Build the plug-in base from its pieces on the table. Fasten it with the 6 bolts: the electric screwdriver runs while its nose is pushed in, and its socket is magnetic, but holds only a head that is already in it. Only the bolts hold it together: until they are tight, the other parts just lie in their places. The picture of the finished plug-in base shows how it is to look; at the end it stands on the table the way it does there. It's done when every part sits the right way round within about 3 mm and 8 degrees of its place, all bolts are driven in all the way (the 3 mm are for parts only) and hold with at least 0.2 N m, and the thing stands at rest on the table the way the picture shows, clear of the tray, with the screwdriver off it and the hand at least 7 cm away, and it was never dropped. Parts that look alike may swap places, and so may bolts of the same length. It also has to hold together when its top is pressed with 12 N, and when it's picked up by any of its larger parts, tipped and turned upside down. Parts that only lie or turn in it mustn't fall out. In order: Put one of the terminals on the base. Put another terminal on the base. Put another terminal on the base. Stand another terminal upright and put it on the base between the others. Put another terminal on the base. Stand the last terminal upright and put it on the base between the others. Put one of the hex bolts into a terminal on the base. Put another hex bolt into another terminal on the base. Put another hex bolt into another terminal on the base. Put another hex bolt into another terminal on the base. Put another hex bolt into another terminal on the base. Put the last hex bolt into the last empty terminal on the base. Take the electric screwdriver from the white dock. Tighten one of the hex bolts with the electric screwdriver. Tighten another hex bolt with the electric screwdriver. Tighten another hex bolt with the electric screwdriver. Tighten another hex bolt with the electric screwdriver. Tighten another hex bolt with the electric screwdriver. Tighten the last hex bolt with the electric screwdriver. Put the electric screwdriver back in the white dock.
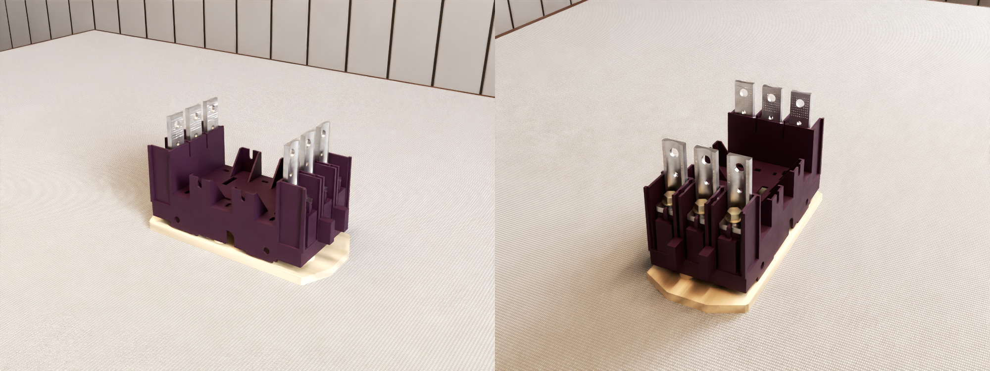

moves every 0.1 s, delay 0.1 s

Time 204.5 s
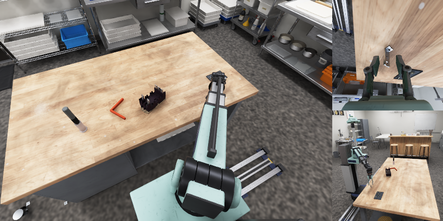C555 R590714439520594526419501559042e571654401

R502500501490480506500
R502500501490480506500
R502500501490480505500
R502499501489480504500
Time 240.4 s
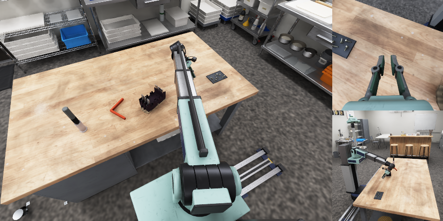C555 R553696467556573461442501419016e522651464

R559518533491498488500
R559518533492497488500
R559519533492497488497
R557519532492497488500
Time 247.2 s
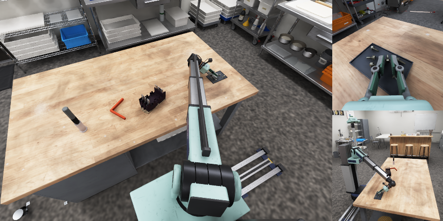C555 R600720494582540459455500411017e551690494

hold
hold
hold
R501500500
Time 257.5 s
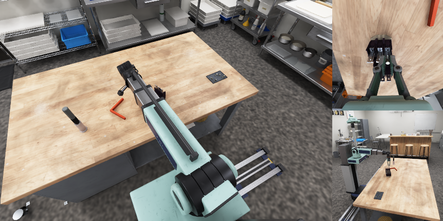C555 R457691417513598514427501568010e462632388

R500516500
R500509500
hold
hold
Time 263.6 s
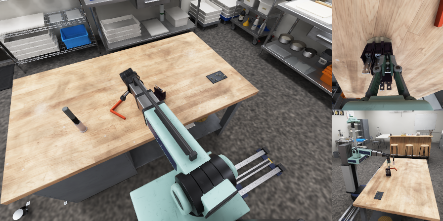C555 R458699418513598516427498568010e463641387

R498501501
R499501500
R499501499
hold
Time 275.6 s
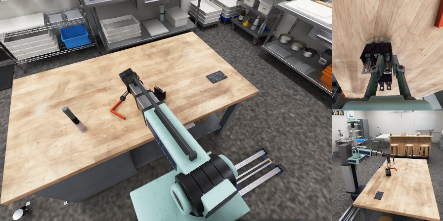C555 R458699418513598517427498568020e463641387

R500484498499500501500
R501482499498501502500
R503480502495501505500
R506480503491502508500
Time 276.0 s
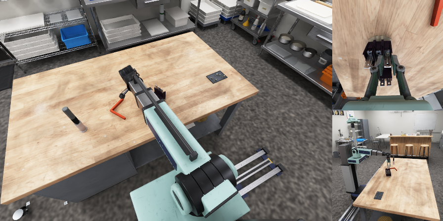C555 R458694417512598515427498568020e463637387

R509482505488503511500
R509483506486503513497
R508487505487503513500
R507489504489502512507
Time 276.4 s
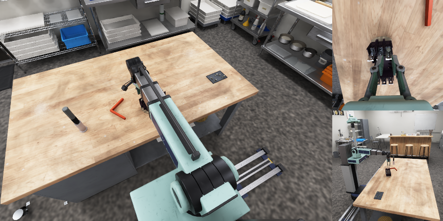C555 R461687419497600499430499571017e473629397

R505493503492502508500
hold
hold
hold
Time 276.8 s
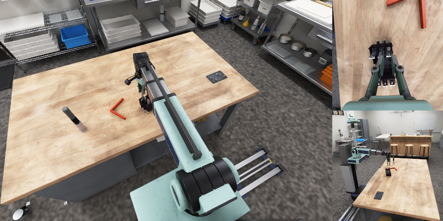C555 R462685420490599492431499573017e477628401

hold
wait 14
B500498500
B500493500
B500486500
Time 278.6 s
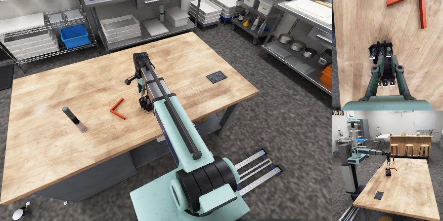C555 R463685420490599492431499573017e477628401

B500479500
B500472500
B500465500
B500459500
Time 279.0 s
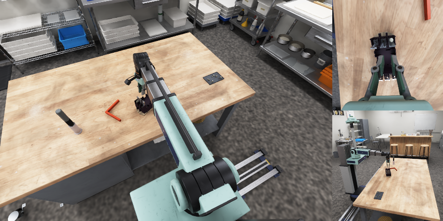C555 R465683417490599492432499574017e478626397

B500453500
B500448500
B500443500
B500438500
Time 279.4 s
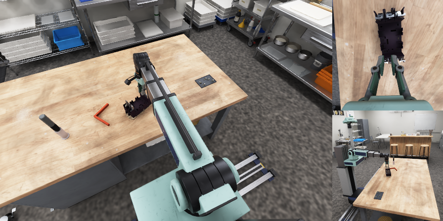C554 R464683423490599492432499573017e476626403

B500434500
B500432500
B500429500
B500427500
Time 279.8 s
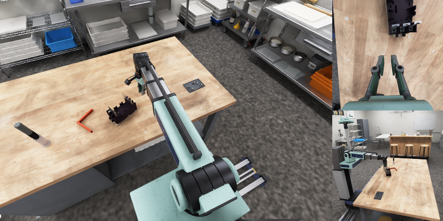C554 R463683419490599492432499573017e475626399

B500426500
B500426500
B500426500
B500427500
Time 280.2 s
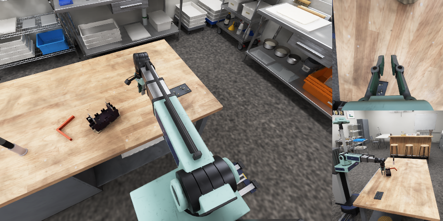C555 R471685421490599492431499572017e486627403

B500428500
B499431500
B499434500
B500437500
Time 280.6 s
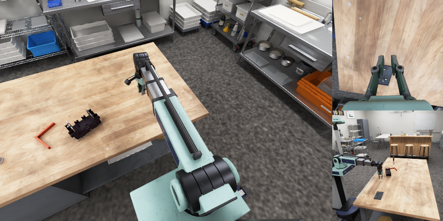C555 R467682421490599492432499573017e482625402

B501441500
B500446500
B499452500
B500457500
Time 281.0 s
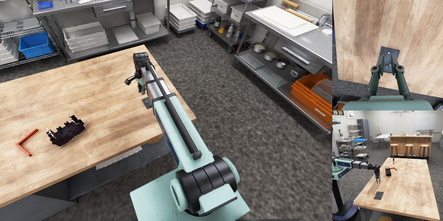C555 R460689414490599492431499573017e472631394

B501463500
B500469500
B499476500
B500483500
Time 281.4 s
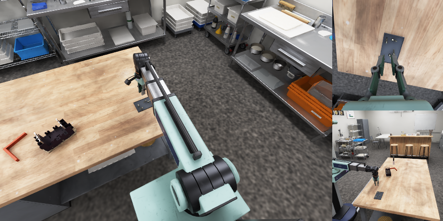C554 R465683418490599492432499573017e478626398

B500491500
hold
hold
hold
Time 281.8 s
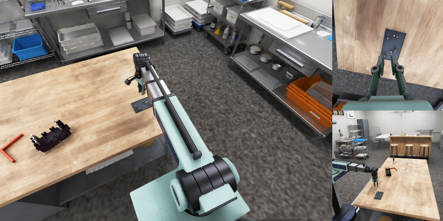C554 R459685420490599492432499573017e474628401

hold
hold
hold
hold
hold
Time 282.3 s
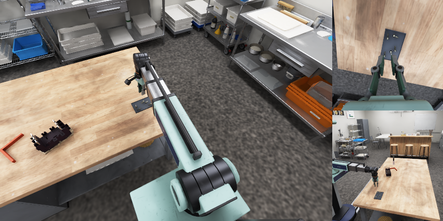C554 R459685420490599492432499573017e474628401

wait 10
R500501500499500501500
R501503501498501502500
R503505502496501504500
R506509503493502507500
R508513504490502511500
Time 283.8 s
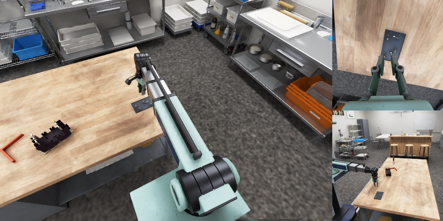C554 R460686420488599490432499573017e475629402

R509517505488503514500
R510519506486503516500
R511520506485504517500
R511521506485504517500
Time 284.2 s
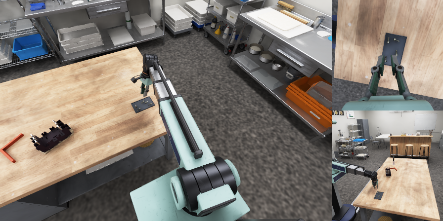C554 R462691421473594478435499576017e485636410

R512522506485504517500
R512522505486504517500
R512521506486504518500
R511522505486504518500
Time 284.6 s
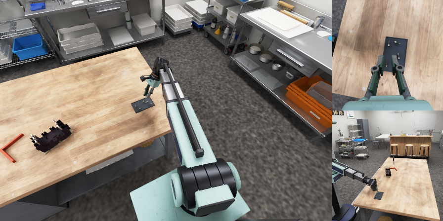C554 R466699423454581464438500579017e497649420

R511522506486503518500
R511523506487504518500
R511522505488503518500
R510521503489503516500
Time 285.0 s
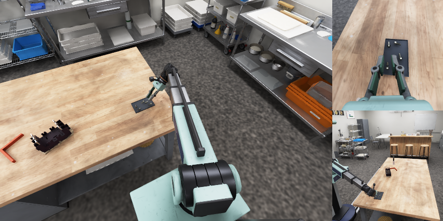C554 R471707425434559454443500582017e512669428

R508518503491503513500
R505514502493502510500
R503510501495501506500
R502507500497501503500
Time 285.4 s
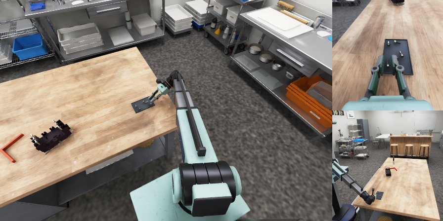C554 R473713426425544451445500584017e517679431

hold
hold
hold
hold
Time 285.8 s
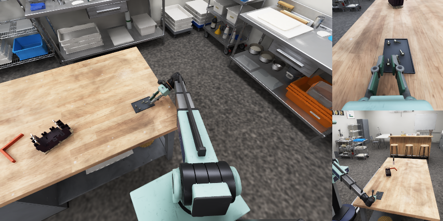C554 R473715426423541450446501584017e518683431

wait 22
R500501500
R500503500
R499507500
R499512500500499500500
R499514500
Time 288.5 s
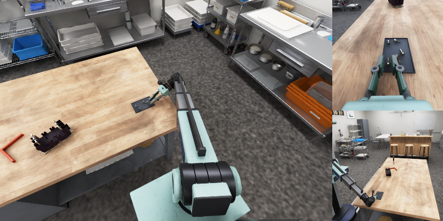C554 R473716426423541450446501584017e518683431

R499513500
R500510500
hold
hold
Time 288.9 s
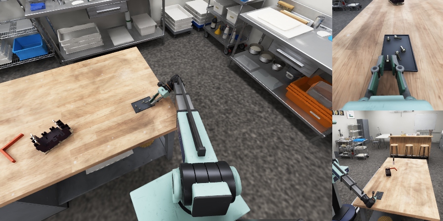C554 R473720426424541450445501584017e517688432

R500501500500500500495
hold
hold
R500500500
